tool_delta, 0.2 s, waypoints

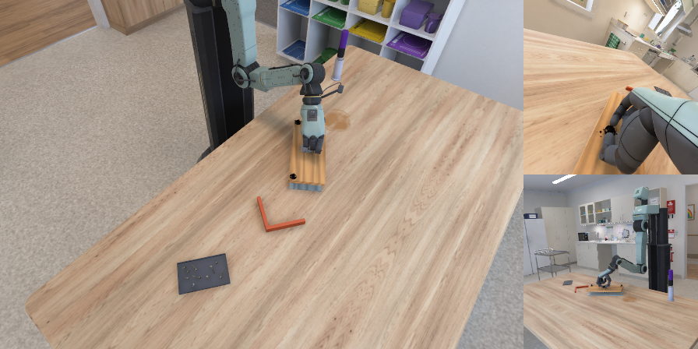R 205 876 836, 14 99 -1, -14 1 -99, 7, tips 23 37 129, 24 74 130, 8 52 82, -13 50 73. Base. Camera 945, 0 78 63, 100 0 0

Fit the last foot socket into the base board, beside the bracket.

R512501508500500500497t500502499i500499499m500500500r500500500 B500500500
